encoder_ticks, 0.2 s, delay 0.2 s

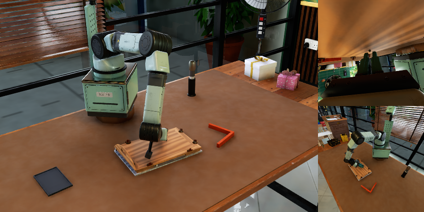R joints 41 72 -23 93 -133 -81 -5, 264 -259 49, 0 82 -58, -100 0 0, 11. Camera 485 -1601 875, -14 88 -45, 99 15 -2
2511,2870,1790,3111,535,1128,1996,11

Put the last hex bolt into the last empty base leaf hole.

2512,2876,1791,3105,536,1129,1996,11
